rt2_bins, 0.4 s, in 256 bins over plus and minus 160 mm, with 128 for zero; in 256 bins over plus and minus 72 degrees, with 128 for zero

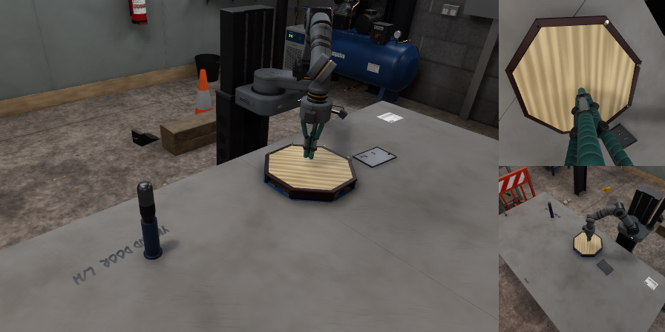R 480 -200 81, 0 -1 -100, -99 10 0, 6. Base. Camera 1182 -1118 715, -63 58 -52, 66 75 4

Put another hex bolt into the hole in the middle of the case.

0 149 199 128 128 128 95 255 128 128 128
